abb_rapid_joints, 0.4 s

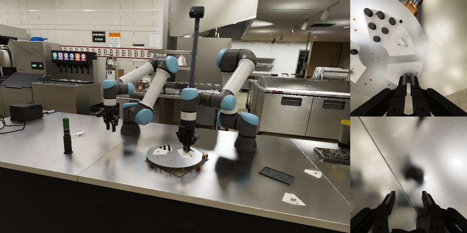R joints -34 -33 148 115 89 -7, 323 -433 117, 1 1 -100, -46 -89 -1, 57. L joints 25 13 110 124 90 -1, 484 81 121, 1 1 -100, 43 90 1, 7. Camera 1476 230 532, -95 -21 -25, -23 97 5
T_ROB_R: MoveAbsJ [-34.1,-32.9,147.6,114.8,89.4,-6.9], vmax, fine, tool0;
T_ROB_R: g_MoveTo 56.7;
T_ROB_L: MoveAbsJ [24.6,13.4,110.0,123.6,90.4,-1.1], vmax, fine, tool0;
T_ROB_L: g_MoveTo 6.7;

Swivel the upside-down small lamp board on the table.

T_ROB_R: MoveAbsJ [-55.8,-33.4,148.1,114.7,90.4,-16.1], vmax, fine, tool0;
T_ROB_R: g_MoveTo 65.9;
T_ROB_L: MoveAbsJ [25.3,16.1,112.0,128.3,90.0,-1.3], vmax, fine, tool0;
T_ROB_L: g_MoveTo 4.3;
